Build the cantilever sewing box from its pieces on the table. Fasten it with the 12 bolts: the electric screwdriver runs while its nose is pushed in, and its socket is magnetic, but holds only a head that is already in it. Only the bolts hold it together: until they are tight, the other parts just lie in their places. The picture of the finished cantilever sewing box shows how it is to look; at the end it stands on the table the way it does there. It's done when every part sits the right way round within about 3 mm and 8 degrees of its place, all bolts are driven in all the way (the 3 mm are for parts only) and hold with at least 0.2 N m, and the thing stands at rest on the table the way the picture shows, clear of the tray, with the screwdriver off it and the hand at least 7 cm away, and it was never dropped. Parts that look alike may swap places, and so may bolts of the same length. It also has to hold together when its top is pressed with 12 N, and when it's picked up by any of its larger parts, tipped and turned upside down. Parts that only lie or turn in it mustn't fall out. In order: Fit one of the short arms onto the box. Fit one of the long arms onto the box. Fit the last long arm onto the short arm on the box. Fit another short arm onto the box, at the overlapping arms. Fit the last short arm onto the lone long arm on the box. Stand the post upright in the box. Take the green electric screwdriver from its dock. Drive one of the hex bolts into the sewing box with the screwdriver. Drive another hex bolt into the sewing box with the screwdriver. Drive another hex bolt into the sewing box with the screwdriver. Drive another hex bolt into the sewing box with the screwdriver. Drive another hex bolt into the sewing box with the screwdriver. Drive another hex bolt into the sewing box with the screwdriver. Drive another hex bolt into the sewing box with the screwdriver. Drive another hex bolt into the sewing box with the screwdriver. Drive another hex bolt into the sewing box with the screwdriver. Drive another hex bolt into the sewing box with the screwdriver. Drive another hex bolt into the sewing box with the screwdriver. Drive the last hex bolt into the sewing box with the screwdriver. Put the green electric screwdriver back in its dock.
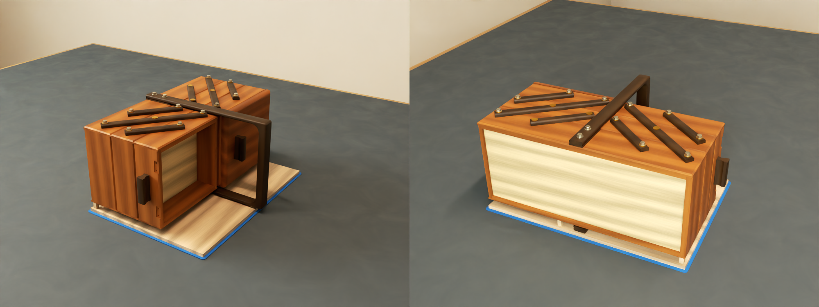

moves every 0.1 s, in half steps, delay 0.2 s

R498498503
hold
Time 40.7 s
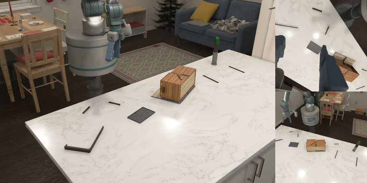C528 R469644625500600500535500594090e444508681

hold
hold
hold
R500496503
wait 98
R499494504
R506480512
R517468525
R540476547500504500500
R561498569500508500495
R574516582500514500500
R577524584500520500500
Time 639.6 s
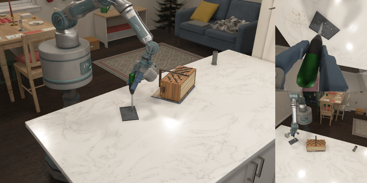C528 R491688612456586476548501412036e459567663

R504514495
R502510501
R500504503
hold
hold
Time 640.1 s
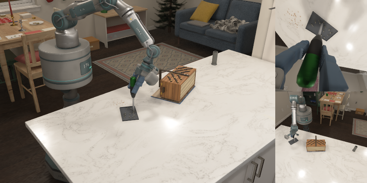C528 R492692609456586476548501412036e460571661

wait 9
R499498502500498500500
R496498502500492500500
R494498501500482500500
R494496501498474499500
R496496499500470500500
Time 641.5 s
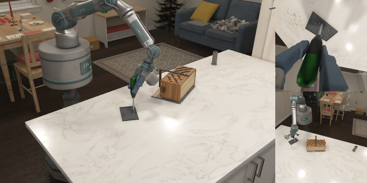C528 R492692609456586474551501414036e460570662

R497498500500470500500
R497498500500474500500
R497498500500484500500
R496496499
R494486495504502498500
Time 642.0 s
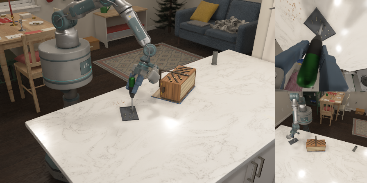C528 R491692609464586465571500429036e459565664

R488476489511508495500
R479480477520512490500
R468494466531516485500
R456506455539520477500
R445512453544522470500
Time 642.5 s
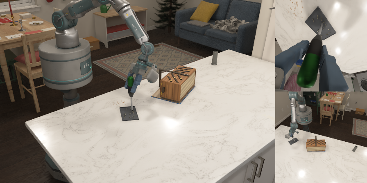C528 R489690606467591475567504426036e453563658

R440518456544522463500
R437526464542522459500
R433532473539522454500
R429536482534522450500
R429540492528526451500
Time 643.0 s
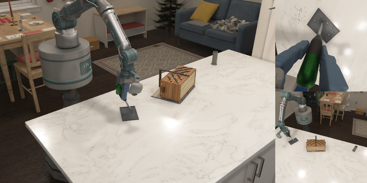C528 R475696595494599515556516419036e434565637

R433540503524528451500
R441540513517530453500
R445536521510530455500
R452530529504532461500
R456524532500532466500
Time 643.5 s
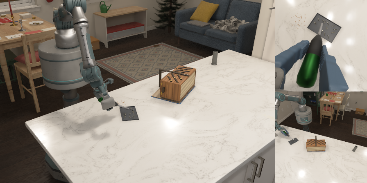C528 R459707594539587531542513410036e412571622

R462516534495530474500
R469512532491526481500
R485514524493518490500
R501520516495510496500
R507514508
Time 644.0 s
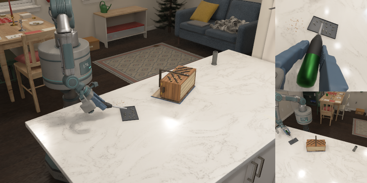C528 R450712601565575514520501402036e401573617

R504504505500500500500
hold
hold
hold
hold
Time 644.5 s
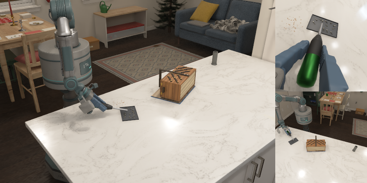C528 R451715602566574511517500402036e402575617

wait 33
R502496504
R511502505
R521508508
R524510508
R522508507
R520502507
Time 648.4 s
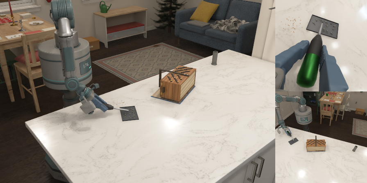C528 R454717603566574512517500402036e405577617

R520498507
R518496506
R515496503
R508498503
hold
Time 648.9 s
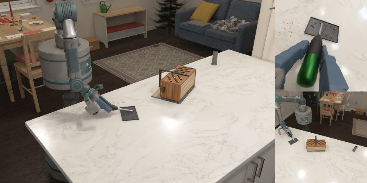C528 R459718604567574512517500402036e409578618

hold
hold
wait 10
R499496504
R499494504
R498492506
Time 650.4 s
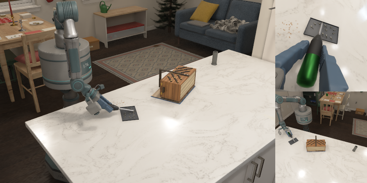C528 R460718604567574512517500402036e409578618

R499494504
hold
R500500503
R502502501
R502502501
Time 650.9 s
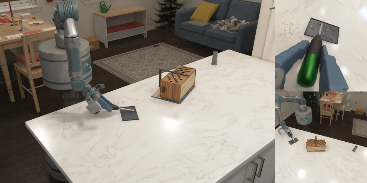C528 R460718604566574512518500402036e409578618

R503502502
hold
R503500502
R503500502
hold
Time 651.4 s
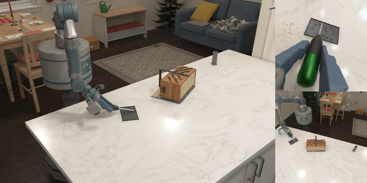C528 R460718604567573512518500402036e409579618

R503500502
R503500502
hold
R505500504
hold
R506502502
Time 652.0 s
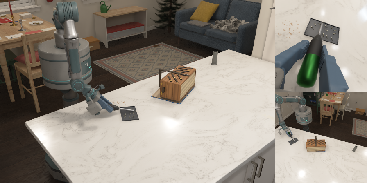C528 R460718604567573512518500402036e410579618

hold
hold
hold
R505500504
hold
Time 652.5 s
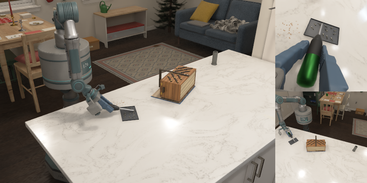C528 R460719604567573513518500402036e410579618

R506502502
hold
hold
hold
hold
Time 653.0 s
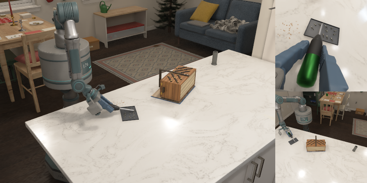C528 R461719605567573513519500402036e410579618

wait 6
R503500502
R496492499
R486482499
R475476497
R464474496
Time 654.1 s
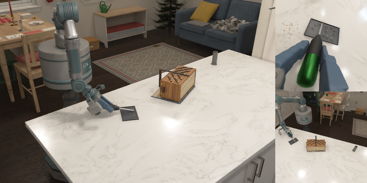C528 R460718604567573513518500402036e409577618

R456478492
R456484492
R471492499
R487494501
R498496503
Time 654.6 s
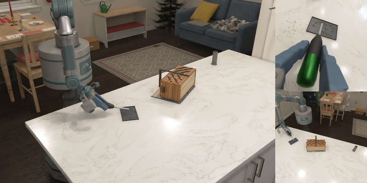C528 R451714602566574511517500402036e402574617

hold
hold
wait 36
R502486501503500500500
R504476501508498499500
R510474497516494502500
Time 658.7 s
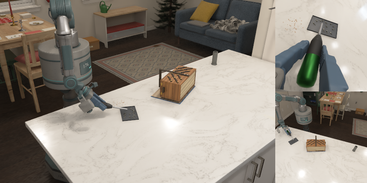C528 R451714602566574512517500402036e402573618

R513482492522490507500
R518486486525486513500
R520484483523484519500
R523476482515484526500
R528470486511482533500
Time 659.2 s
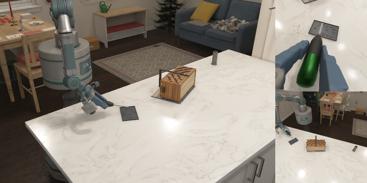C528 R454710600560575529525517405036e406574618

R534462490504482538500
R540458492501482543500
R545452496496484546500
R549448501489484549500
R552448511482486551500
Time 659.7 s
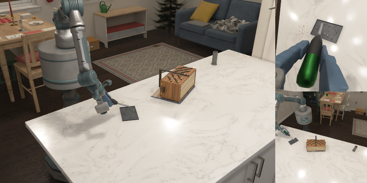C528 R462703596528587541531533411036e421571625

R555448520475486551500
R558450530471488550500
R559452538465488548500
R557458544461488543500
R555464547459488539500
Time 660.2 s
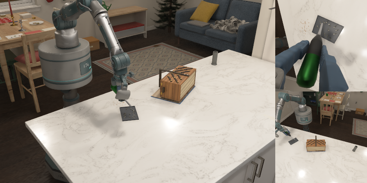C528 R476691600483596524527527408036e441566642

R546474549462490534500
R538484546465492527500
R526500539474492518500
R516510529483494513500
R508510516
